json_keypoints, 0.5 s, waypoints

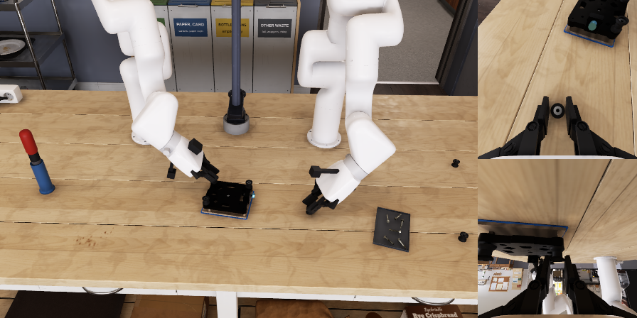R 350 -66 70, 0 71 -71, -100 0 0, 21. L 446 250 42, 18 -68 -71, -97 -26 0, 25. Camera 1351 71 936, -78 -4 -63, -4 100 -1
{"right": {"points": [350.1, -150.6, 154.5, 370.9, -65.6, 69.9, 329.9, -65.4, 69.9]}, "left": {"points": [423.6, 331.3, 127.5, 423.8, 243.7, 42.4, 467.3, 255.4, 42.4]}}

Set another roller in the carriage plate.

{"right": {"points": [349.9, -150.4, 154.7, 378.4, -65.6, 69.8, 322.1, -65.3, 69.9]}, "left": {"points": [423.6, 331.2, 127.6, 431.1, 245.7, 42.4, 459.9, 253.4, 42.5]}}
